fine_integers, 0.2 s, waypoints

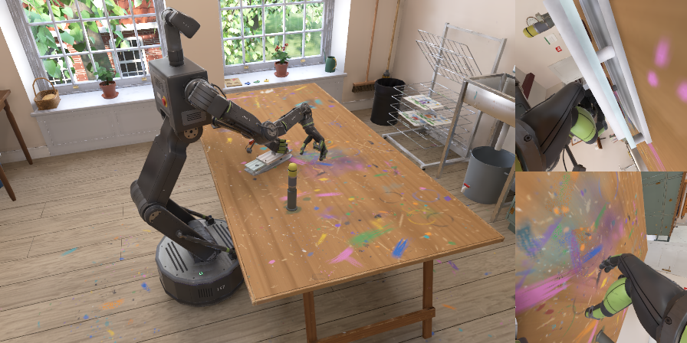R 538 -284 63, -54 -35 -76, 78 -55 -30, 86, tips 15 -4 124, 24 97 125, 7 98 125, -10 40 66, -21 39 59. L 489 -155 56, 92 -23 -31, 26 97 3, 0, tips 18 -41 106, 19 -53 108, 6 -44 70, -10 -41 62, -21 -40 56. Base. Camera -438 -1491 980, 41 73 -55, 86 -50 -3
53797,-28427,6342,25201,14778,-10731,8619,1505,-370,12409,2392,9709,12524,654,9788,12538,-972,4027,6609,-2141,3914,5928,48946,-15547,5566,2652,18718,-1474,0,1760,-4082,10596,1894,-5317,10774,649,-4373,6971,-964,-4123,6238,-2114,-3978,5586,0,0,0

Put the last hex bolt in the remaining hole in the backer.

53794,-28425,6342,25201,14779,-10731,8649,1497,-373,12406,2398,9713,12521,656,9796,12543,-977,3978,6611,-2136,3921,5868,48864,-15519,5447,2648,18718,-1474,0,1740,-4181,10476,1896,-5218,10651,647,-4381,6991,-965,-4125,6252,-2079,-3976,5500,1,5,-1
